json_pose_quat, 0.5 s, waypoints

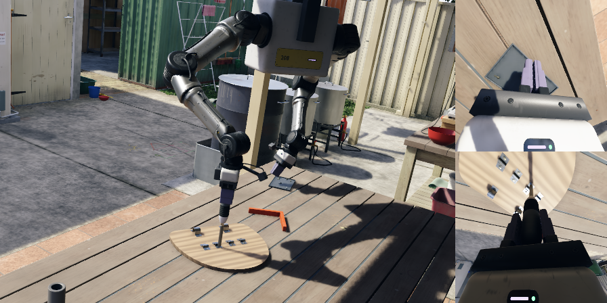R 487 -423 188, -1 0 -100, 87 -49 -1, 31. L -44 61 52, -4 -45 -89, -99 10 0, 2. Base. Camera 1803 -1072 801, -86 41 -30, 39 91 13
{"right": {"position": [0.487, -0.423, 0.188], "rotation": [0.003, -0.862, -0.507, 0.003], "gripper": 0.031}, "left": {"position": [-0.044, 0.061, 0.052], "rotation": [0.173, 0.652, -0.721, 0.157], "gripper": 0.002}, "base": [0.000, 0.000, 0.000]}

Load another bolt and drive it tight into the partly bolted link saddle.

{"right": {"position": [0.486, -0.422, 0.227], "rotation": [0.001, -0.862, -0.507, 0.001], "gripper": 0.000}, "left": {"rotation": [0.174, 0.653, -0.720, 0.157], "gripper": 0.003}}
